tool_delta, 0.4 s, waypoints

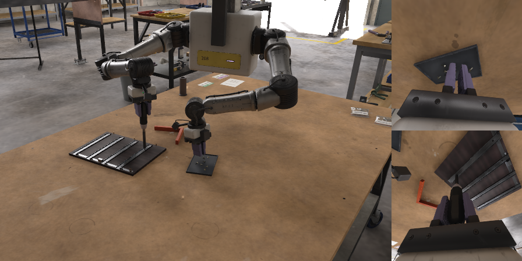R -192 529 1274, 0 100 0, -87 0 -49, 27. L 26 665 1211, 10 99 -10, 69 0 73, 10. Base. Camera 705, 1 43 90, 100 -2 0

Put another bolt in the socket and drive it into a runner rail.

R500500503500500500473 L500499499500500500501 B500500500
